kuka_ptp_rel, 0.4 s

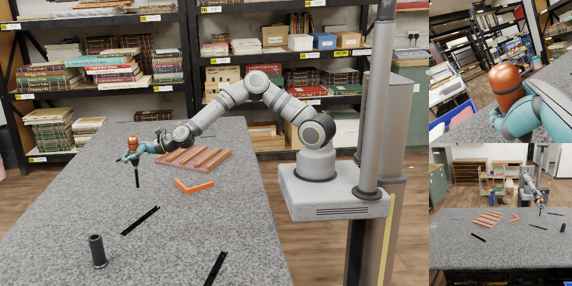R joints 37 53 49 90 20 -28 21, 719 19 259, 72 58 -38, 63 -78 2, 0, tips 13 31 101, 17 38 104, 3 35 101. Torso joints 557. Base. Camera 386 1156 743, 2 -93 -36, -100 0 -6

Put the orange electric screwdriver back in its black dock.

SET_thumb({thumb_x -0.7, thumb_y 0.9, thumb_z 0.0})
SET_base({forward 8.6, left 97.0, turn_left 0.17})
